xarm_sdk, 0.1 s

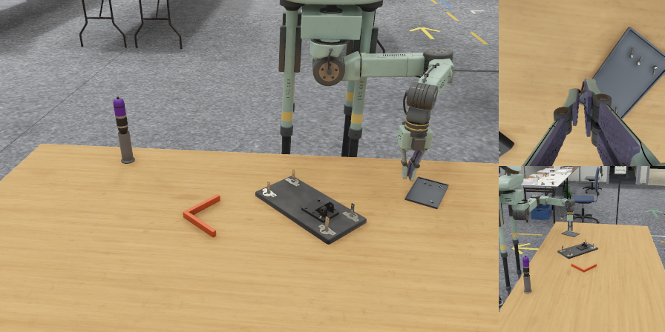R 596 237 72, 0 0 -100, -11 99 0, 6. Base. Camera 1839 -107 788, -86 -9 -50, -10 99 -1
arm.set_servo_cartesian([595.8, 236.5, 72.5, -180.0, 0.0, -174.0])
arm.set_gripper_position(41)
base.move(0.0, 0.0, 0.0)

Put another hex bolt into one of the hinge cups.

arm.set_servo_cartesian([603.2, 192.4, 87.5, -180.0, 0.0, -191.0])
arm.set_gripper_position(1)
base.move(0.0, -0.1, 0.0)
